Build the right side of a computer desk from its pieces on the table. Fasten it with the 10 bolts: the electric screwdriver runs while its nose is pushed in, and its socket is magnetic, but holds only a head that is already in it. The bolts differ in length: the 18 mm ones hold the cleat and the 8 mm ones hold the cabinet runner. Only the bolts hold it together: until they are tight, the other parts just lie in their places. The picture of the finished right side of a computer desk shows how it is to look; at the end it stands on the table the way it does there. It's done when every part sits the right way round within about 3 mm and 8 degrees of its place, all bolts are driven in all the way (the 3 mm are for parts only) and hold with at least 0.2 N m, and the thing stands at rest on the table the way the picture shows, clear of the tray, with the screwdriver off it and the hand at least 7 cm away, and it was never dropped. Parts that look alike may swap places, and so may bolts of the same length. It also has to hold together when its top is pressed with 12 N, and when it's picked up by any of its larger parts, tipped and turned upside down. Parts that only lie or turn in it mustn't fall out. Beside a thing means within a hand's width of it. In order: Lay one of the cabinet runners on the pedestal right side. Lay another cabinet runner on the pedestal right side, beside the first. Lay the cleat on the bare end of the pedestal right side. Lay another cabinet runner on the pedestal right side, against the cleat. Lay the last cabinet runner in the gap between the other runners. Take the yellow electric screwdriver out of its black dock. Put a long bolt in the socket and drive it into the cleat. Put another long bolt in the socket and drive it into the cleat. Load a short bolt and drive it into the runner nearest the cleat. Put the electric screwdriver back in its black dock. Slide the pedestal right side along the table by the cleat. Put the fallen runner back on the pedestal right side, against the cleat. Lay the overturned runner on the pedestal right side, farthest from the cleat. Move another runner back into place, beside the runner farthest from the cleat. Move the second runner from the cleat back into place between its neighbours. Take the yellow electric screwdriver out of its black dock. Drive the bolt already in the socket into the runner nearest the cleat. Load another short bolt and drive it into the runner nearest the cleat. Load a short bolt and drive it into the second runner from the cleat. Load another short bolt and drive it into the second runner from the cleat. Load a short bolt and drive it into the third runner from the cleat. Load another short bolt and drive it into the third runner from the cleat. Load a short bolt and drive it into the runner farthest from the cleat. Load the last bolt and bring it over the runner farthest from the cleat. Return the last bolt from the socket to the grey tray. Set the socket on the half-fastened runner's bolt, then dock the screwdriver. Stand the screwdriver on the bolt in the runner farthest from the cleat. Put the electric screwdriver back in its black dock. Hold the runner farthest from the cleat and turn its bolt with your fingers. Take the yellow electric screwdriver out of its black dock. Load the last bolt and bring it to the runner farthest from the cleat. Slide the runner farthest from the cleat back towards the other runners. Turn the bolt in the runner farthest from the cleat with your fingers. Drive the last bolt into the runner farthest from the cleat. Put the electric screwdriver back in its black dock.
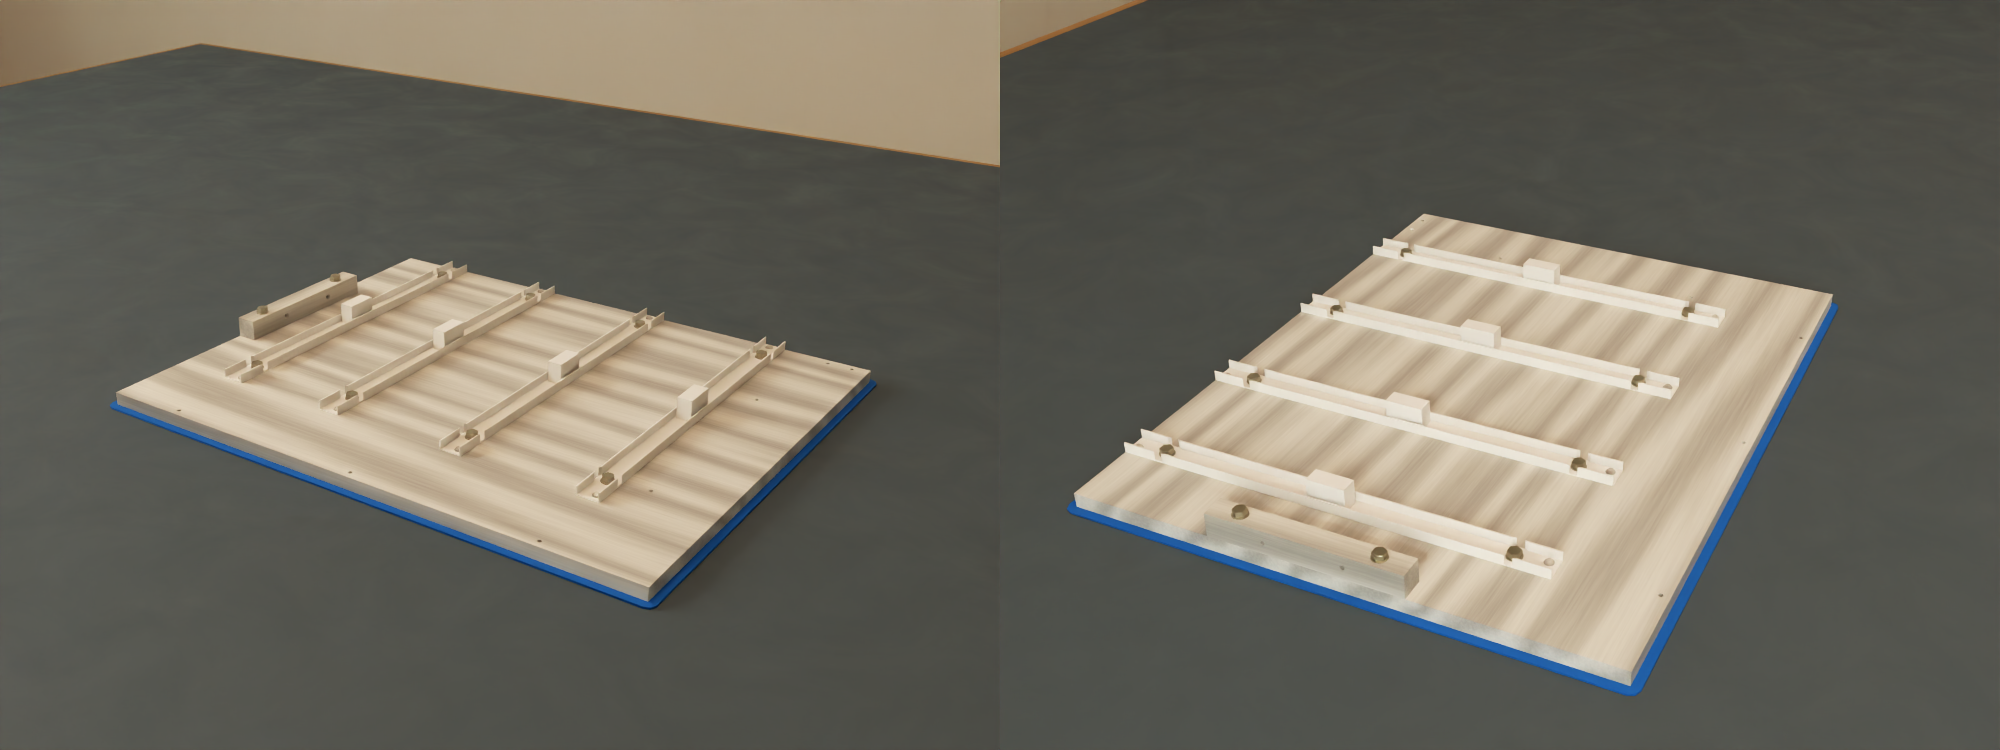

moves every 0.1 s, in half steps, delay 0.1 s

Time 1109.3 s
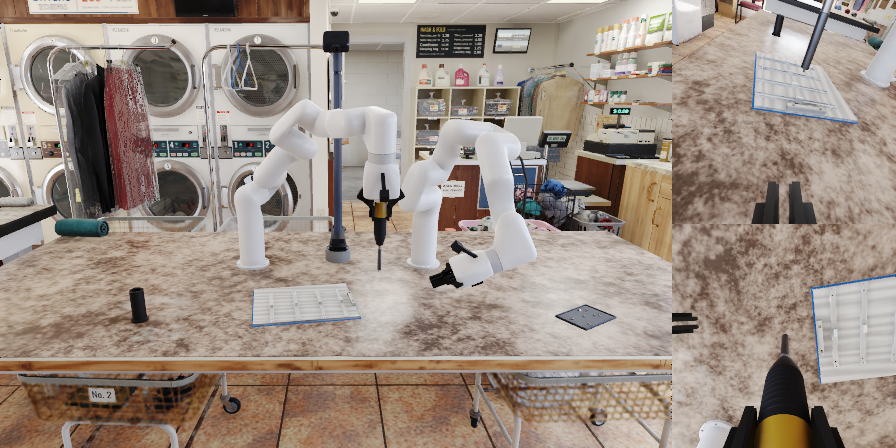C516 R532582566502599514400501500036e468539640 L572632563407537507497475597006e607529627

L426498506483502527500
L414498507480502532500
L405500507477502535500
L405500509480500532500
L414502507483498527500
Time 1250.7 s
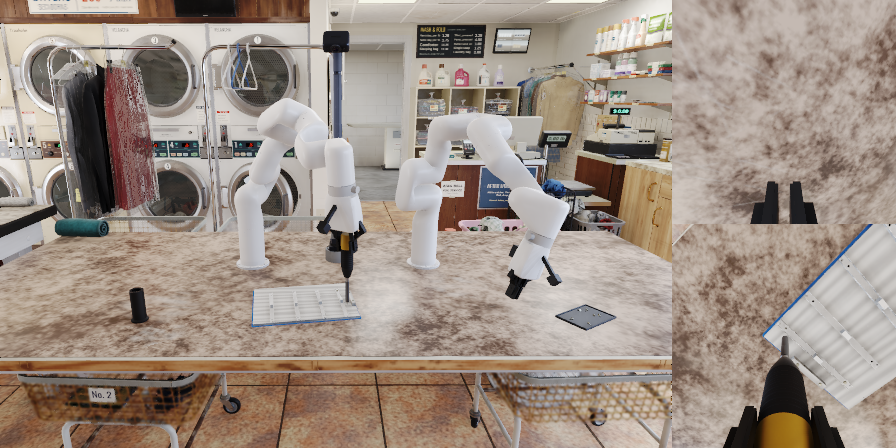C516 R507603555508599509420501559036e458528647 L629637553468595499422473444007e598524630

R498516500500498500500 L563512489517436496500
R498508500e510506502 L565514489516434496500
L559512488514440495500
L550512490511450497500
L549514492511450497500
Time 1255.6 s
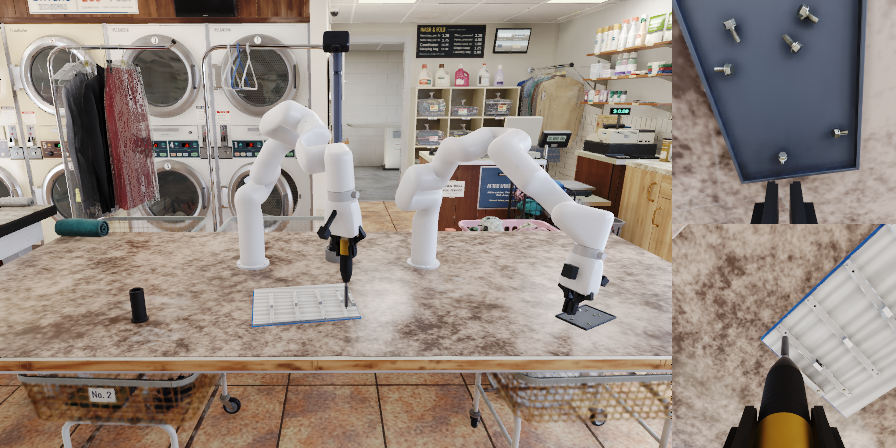C516 R507606555508599509418501558036e460530647 L667646546481598492535499406007e607539614

hold
hold
hold
hold
hold
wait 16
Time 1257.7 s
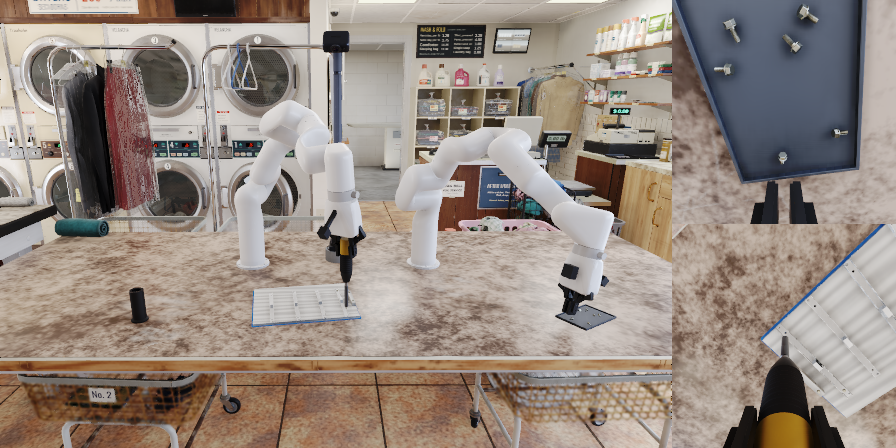C516 R507606555508599509418501558036e460530647 L667646546481598492535499406007e607539614

hold
hold
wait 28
R500500500
R498504500
R498508500
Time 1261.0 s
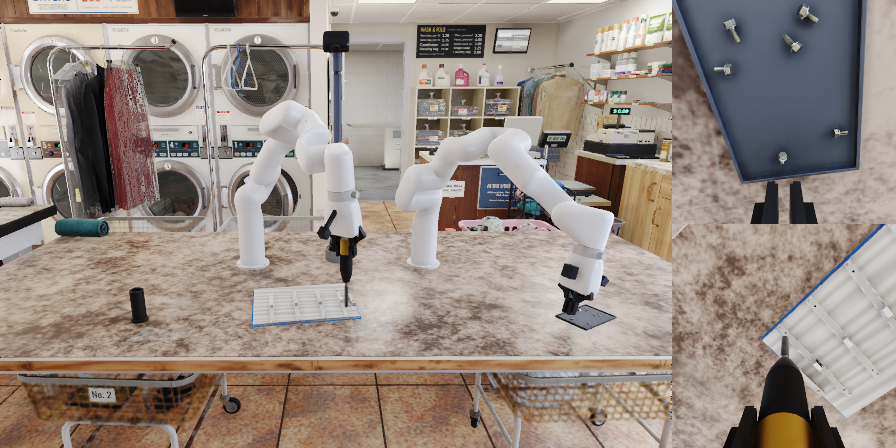C516 R507606555508599509418501558036e460530647 L667646546481598492535499406007e607539614

R498510500
R500508500
R500508500
R500506500
R500506500
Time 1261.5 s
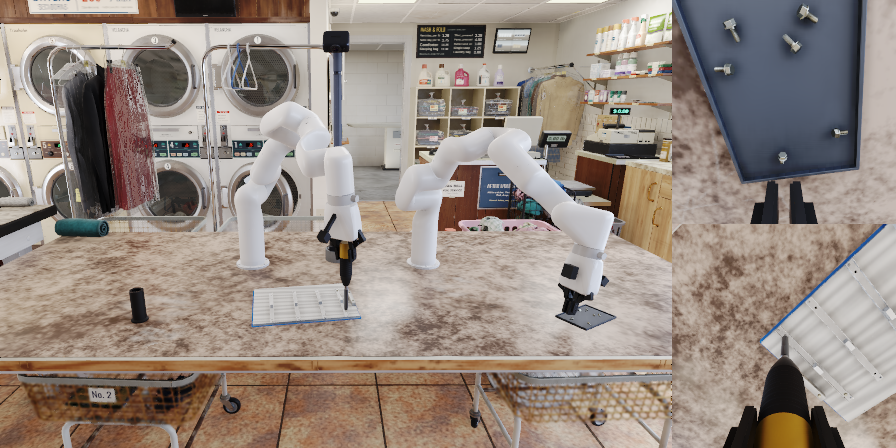C516 R507608555508599509418501558036e461530646 L666646546481598492535499406007e607539614

R500504498
R500504500
hold
hold
hold
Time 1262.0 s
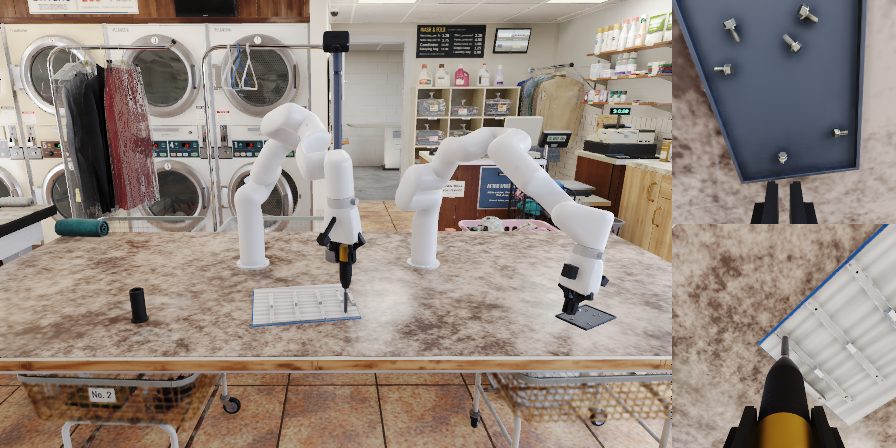C516 R506610555508599509418501558036e461530646 L666646546481598492535499406007e607539614

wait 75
R500500500
R500502498
hold
hold
hold
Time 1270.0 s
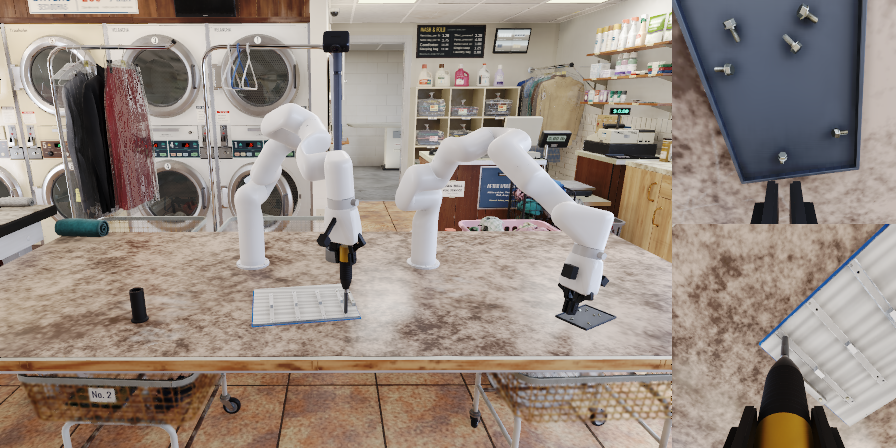C516 R507611554508599509418501558036e461531646 L666646546481598492535499406007e607539614

R502498500
R501498502
hold
R498498501
hold
R499498498
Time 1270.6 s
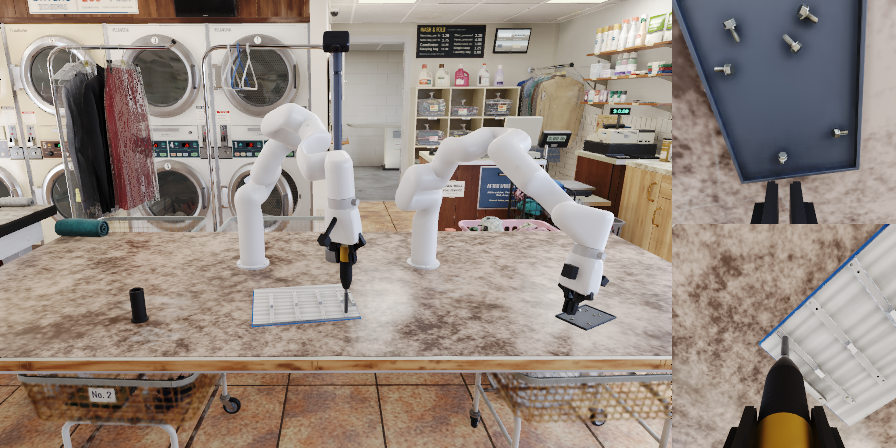C516 R507611555508599509418501558036e461530646 L666646546481598492535499406007e607539614

hold
hold
R500498500
hold
hold
R500498500
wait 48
R500500500
hold
hold
hold
hold
hold
hold
hold
hold
hold
hold
hold
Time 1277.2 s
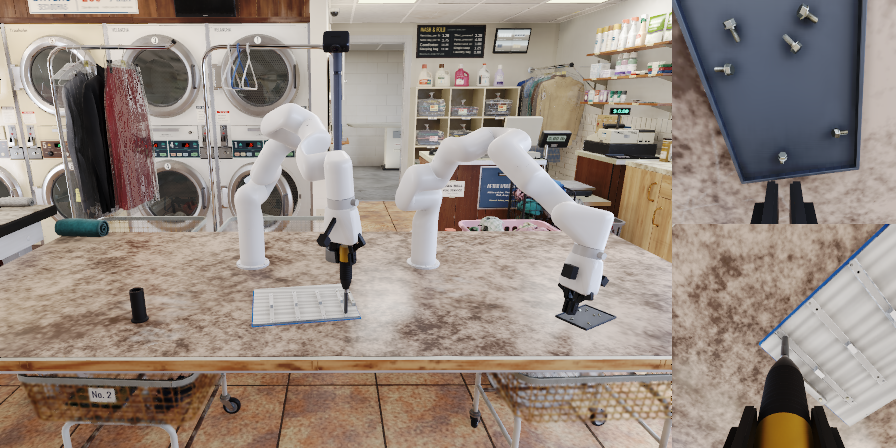C516 R506611555508599509418501558036e461530646 L666646546481598492535499406007e607539614

hold
hold
hold
hold
hold
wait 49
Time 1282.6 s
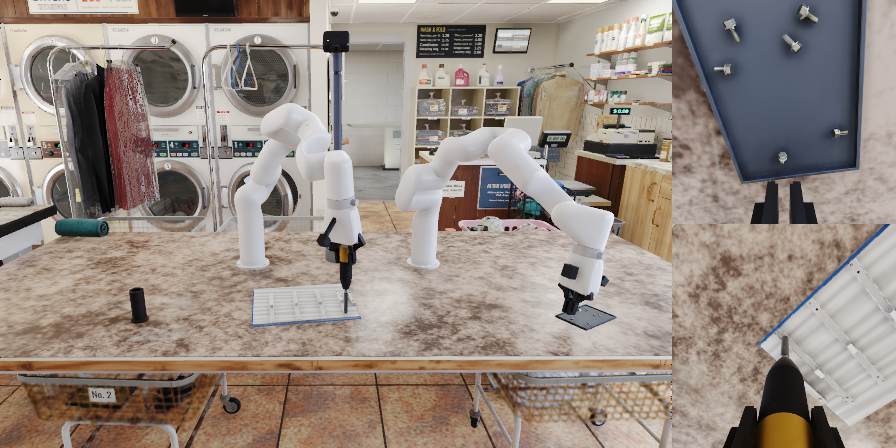C516 R506611555508599509418501558036e461530646 L666646546481598492535499406007e607539614

hold
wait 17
L500504500498502510500
L501508502493502521500
L504512507491504527500
L500512502491506529500
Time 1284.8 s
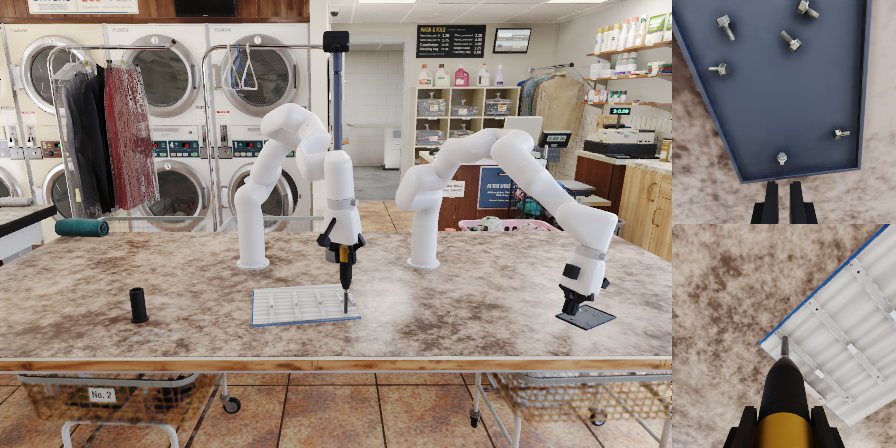C516 R506611555508599509418501558036e461530646 L667647546474596490534500406007e610540614

L500510500492504525500
L503508503493502519500
L501508502495502511500
L500510502
L500508500
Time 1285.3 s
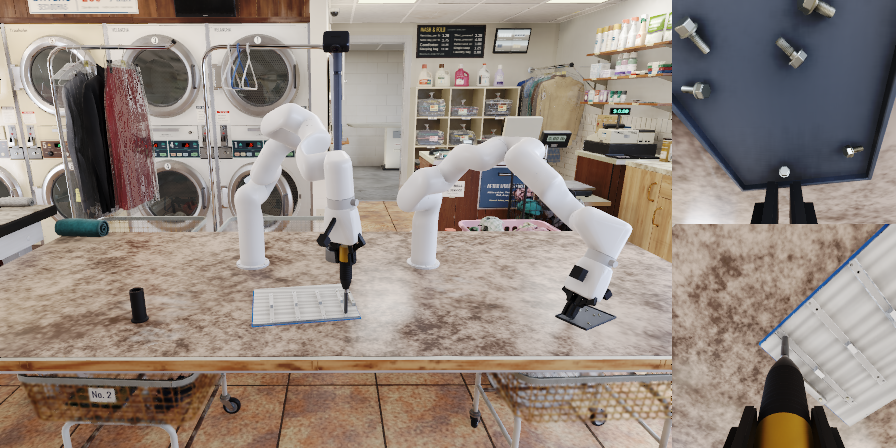C516 R506611555508599509418501558036e461530646 L667650547456589486531500405007e619546614

L502504500
L500504500
hold
hold
L500502500
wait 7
R500502498
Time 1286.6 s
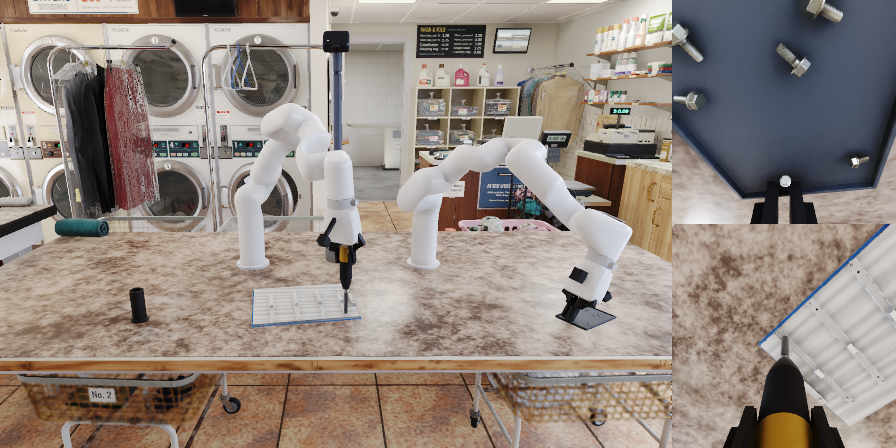C516 R506611555508599509418501558036e461530646 L667651547456588486531500405008e620547614

hold
R500504500
hold
R500506500
R500506500
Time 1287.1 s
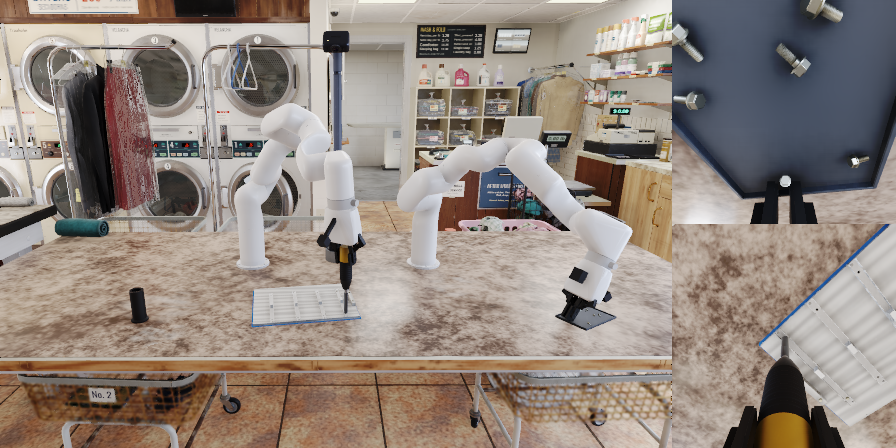C516 R506611554508599509418501558036e461531646 L667651547456588485531500405008e620547614

hold
R502506500
hold
hold
R500506502
hold
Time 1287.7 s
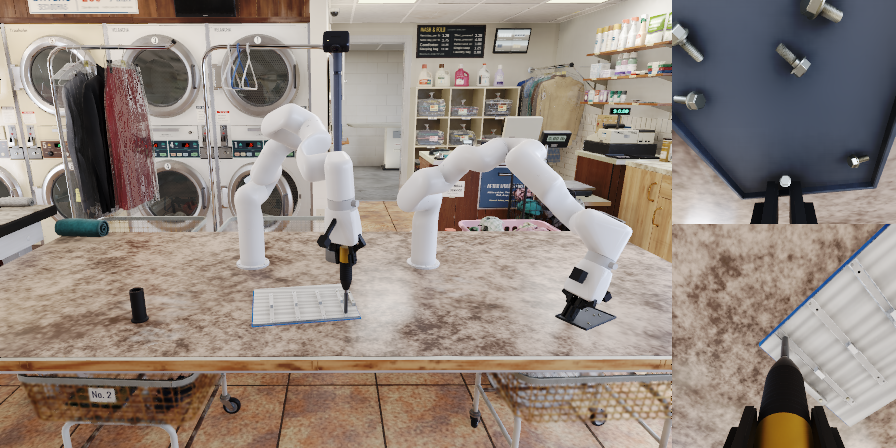C516 R507611554508599510418501558036e461531646 L667651547456588485531500405008e620547614

R500508500
R500508500
hold
R501508502
hold
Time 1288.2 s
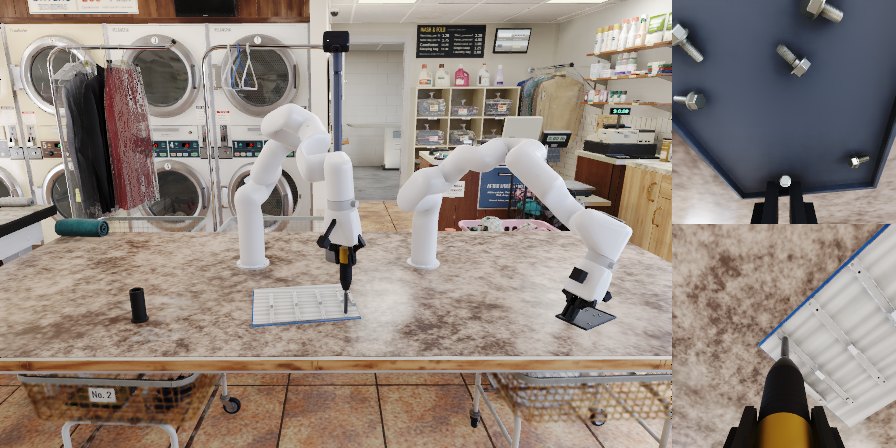C516 R506612554508599510418501558036e461531646 L667651547456588485531500405008e620547614

hold
R500508500
hold
hold
R500508502
